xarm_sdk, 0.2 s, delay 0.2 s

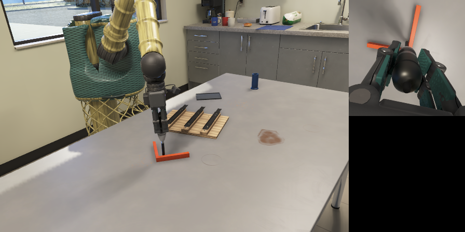R 465 -831 910, 3 3 -100, 21 -98 -2, 33. Base. Camera 678 -1735 1374, -16 89 -42, 99 15 -6
arm.set_servo_cartesian([465.2, -830.7, 909.7, -178.8, -1.8, 11.9])
arm.set_gripper_position(248)
base.move(0.0, 0.0, 0.0)

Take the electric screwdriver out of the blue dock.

arm.set_servo_cartesian([473.5, -827.0, 910.9, -178.8, -1.9, 11.9])
arm.set_gripper_position(174)
